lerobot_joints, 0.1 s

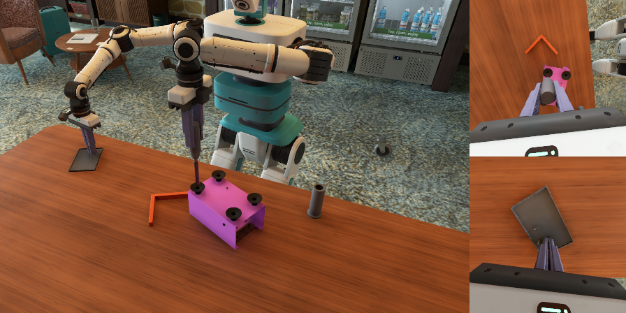R joints 75 68 -95 79 -92 70 11, 461 -479 15, 0 0 -100, 2 -100 0, 2. L joints 109 21 -92 79 -73 98 -27, 503 94 299, 0 0 -100, -100 -9 0, 32. Torso joints 347. Base. Camera 1131 640 837, -68 -44 -59, -55 83 0
{"right_j1.pos": 74.8, "right_j2.pos": 67.8, "right_j3.pos": -94.7, "right_j4.pos": 79.4, "right_j5.pos": -92.4, "right_j6.pos": 70.5, "right_j7.pos": 11.3, "right_grip.pos": 1, "left_j1.pos": 109.1, "left_j2.pos": 21.3, "left_j3.pos": -92.0, "left_j4.pos": 78.6, "left_j5.pos": -73.4, "left_j6.pos": 98.4, "left_j7.pos": -26.7, "left_grip.pos": 25, "t1.pos": 347.1, "forward.pos": 0.0, "left.pos": 0.0, "turn_left.pos": 0.0}

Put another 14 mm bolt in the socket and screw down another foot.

{"right_j1.pos": 75.1, "right_j2.pos": 68.1, "right_j3.pos": -94.5, "right_j4.pos": 79.8, "right_j5.pos": -92.3, "right_j6.pos": 71.0, "right_j7.pos": 11.3, "right_grip.pos": 0, "left_j1.pos": 109.8, "left_j2.pos": 21.6, "left_j3.pos": -91.8, "left_j4.pos": 79.8, "left_j5.pos": -72.8, "left_j6.pos": 98.6, "left_j7.pos": -22.7, "left_grip.pos": 17, "t1.pos": 347.1, "forward.pos": 0.0, "left.pos": 0.0, "turn_left.pos": 0.0}
